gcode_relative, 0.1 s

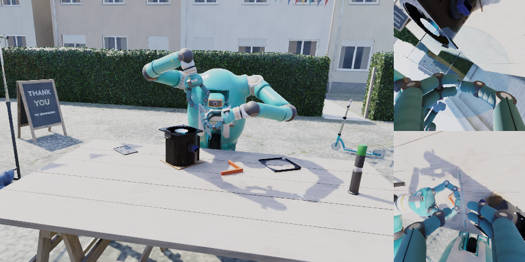R 495 -34 370, -1 33 -94, -2 -94 -33, 29, tips 0 -23 145, 12 22 147, -12 23 147. L 493 -8 282, 2 -94 -33, 84 20 -51, 3, tips 0 9 128, 12 -11 130, -12 -11 130. Base. Camera 1785 160 587, -95 -15 -26, -17 99 3

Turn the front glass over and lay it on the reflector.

T1 G91 G1 X0.3 Y-7.9 Z10.7 A0.0 B0.0 C0.0 S29.4
T2 G91 G1 X0.0 Y0.0 Z0.0 A0.0 B0.0 C0.0 S0.0
